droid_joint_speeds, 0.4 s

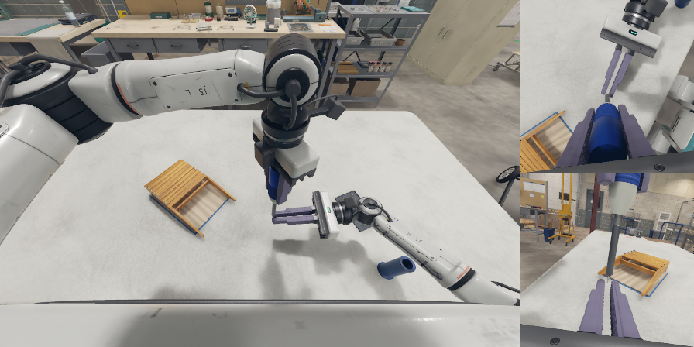R joints 10 42 -37 94 -55 58 -98, 364 -47 115, 0 98 -18, 100 0 0, 10. L joints 91 8 -82 101 -87 98 33, 362 -36 266, 0 0 -100, -87 -49 0, 37. Torso joints 409. Base. Head 0 52. Camera 145 0 610, 62 0 -79, 0 -100 0

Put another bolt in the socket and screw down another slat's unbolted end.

[0.00, 0.00, 0.00, 0.00, 0.00, 0.00, 0.00, 0.92, 0.03, 0.00, 0.03, -0.01, 0.03, 0.03, 0.00, 1.00, 0.000, 0.000, 0.000, 0.000, 0.00, 0.00]
